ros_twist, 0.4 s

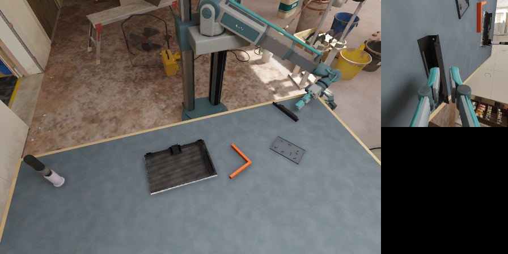R 566 344 57, 28 -83 -48, 6 -48 87, 14. Base. Camera 1178 -421 909, -59 14 -79, 26 96 -3

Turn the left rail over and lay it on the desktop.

twist: {linear: {x: 0.015, y: -0.052, z: -0.046}, angular: {x: -0.06, y: 0.07, z: 0.04}}
gripper: {position: 0.012}
cmd_vel: {linear: {x: 0.000, y: 0.000}, angular: {z: 0.000}}
